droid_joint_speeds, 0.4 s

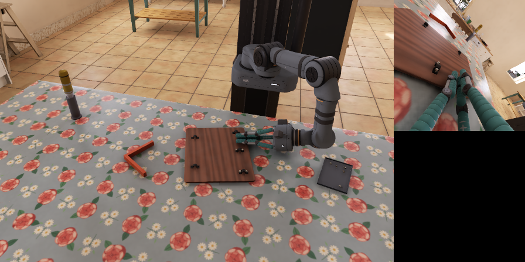R joints -25 -16 72 100 -78 99 -125, 467 15 28, 1 -97 -22, -3 -23 97, 10. Torso joints 647. Base. Camera 1396 147 766, -76 -25 -60, -31 95 -1

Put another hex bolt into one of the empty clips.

[0.00, 0.00, 0.00, 0.00, 0.00, 0.01, 0.00, 0.94, 0.000, 0.000, 0.000, 0.000]
